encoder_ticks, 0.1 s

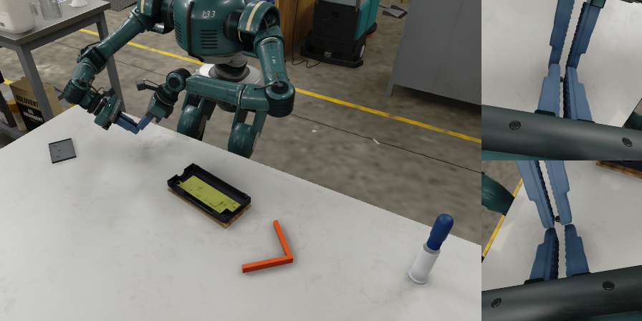R joints 58 25 -57 79 -73 87 -74, 450 -19 112, -38 67 -64, 87 50 0, 9. L joints 72 39 -82 119 -118 56 -157, 438 3 127, 33 -56 -76, -86 -50 0, 6. Torso joints 330. Base. Camera 1178 812 854, -66 -39 -64, -51 86 0
2710,2336,1396,2950,1215,3037,1206,9,2872,2493,1114,3404,704,2684,262,6,330,0,0,2048

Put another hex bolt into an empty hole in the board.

2714,2339,1398,2948,1219,3042,1213,10,2876,2503,1118,3412,712,2686,259,0,330,0,0,2048
